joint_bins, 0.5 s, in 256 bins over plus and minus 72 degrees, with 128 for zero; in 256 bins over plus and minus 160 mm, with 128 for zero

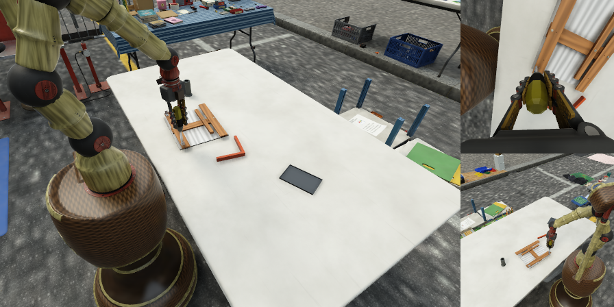R joints -21 -18 36 118 -2 43 94, 364 123 145, 0 -3 -100, 95 33 -1, 32. Torso joints 115. Base. Camera 75 -794 814, 38 63 -68, 86 -52 -1

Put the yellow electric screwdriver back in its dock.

122 134 126 121 122 138 138 0 128 128 128 128
